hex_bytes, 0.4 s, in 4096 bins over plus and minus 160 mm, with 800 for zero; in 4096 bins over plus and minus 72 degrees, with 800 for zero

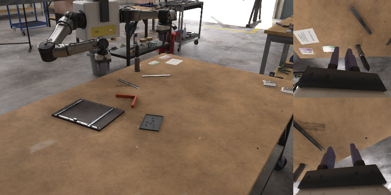R -270 589 1660, 0 100 -1, -90 0 -44, 44. L 129 457 1969, 1 100 0, -76 0 -64, 20. Base. Camera 705, 1 43 90, 100 -2 0

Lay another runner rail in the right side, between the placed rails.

7363C880C8077FC6AA892800800800800800800C9E800800800
